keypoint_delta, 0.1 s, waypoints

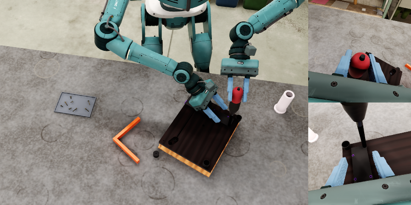R 246 984 587, 68 60 -42, -53 0 -85, 54. L 264 817 542, -8 47 -88, -99 8 13, 34. Base. Camera 1830, 0 84 54, 100 0 0

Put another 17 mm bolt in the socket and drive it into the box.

R504503498 L498500501526497497478500503 B500500500
